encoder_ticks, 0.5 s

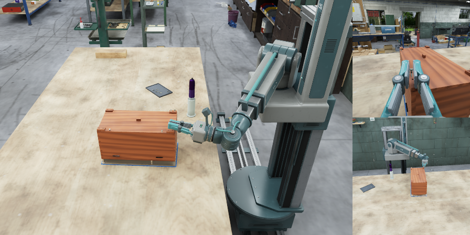R joints -58 74 35 35 -101 -76 -73, 541 368 211, 96 -25 11, -26 -97 3, 6. Torso joints 605. Base. Camera 527 1374 899, 0 -84 -55, -100 0 0
1394,2885,35,35,896,1188,1218,6,605,0,0,2048

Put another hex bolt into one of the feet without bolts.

1400,2880,35,35,888,1190,1237,5,605,0,0,2048
